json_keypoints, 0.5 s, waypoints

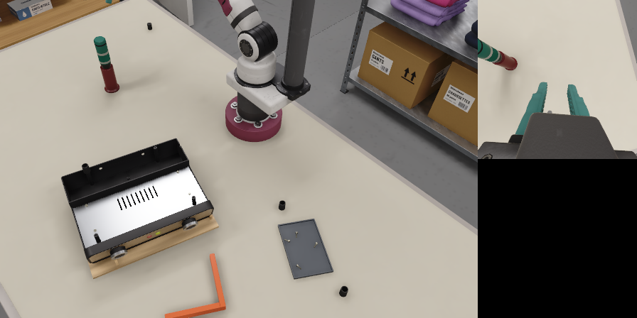R 125 -550 225, 38 -12 -92, -31 -95 -1, 30. Camera 692 695 970, -44 -48 -76, -75 66 1
{"arm": {"points": [78.9, -535.8, 334.5, 133.0, -526.2, 224.9, 117.1, -574.0, 224.5]}}

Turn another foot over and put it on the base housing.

{"arm": {"points": [-61.9, -534.8, 192.6, 0.3, -574.3, 94.5, -39.7, -605.0, 94.5]}}
